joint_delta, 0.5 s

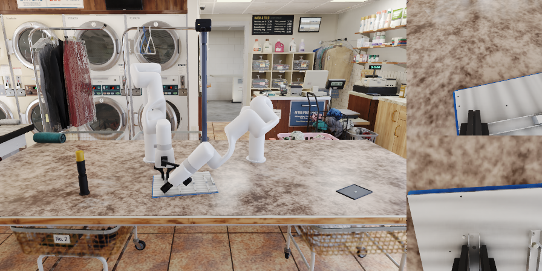R joints 64 0 -43 156 -2 24 -163, 376 -208 34, 0 -1 -100, -10 99 -1, 11. L joints 1 63 50 97 0 12 -71, 529 -184 39, -2 -73 -69, -100 5 -2, 0. Camera 1715 -6 627, -96 0 -27, 0 100 0

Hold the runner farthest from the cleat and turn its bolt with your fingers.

R504504505497513501509489 L512514478499499499503500
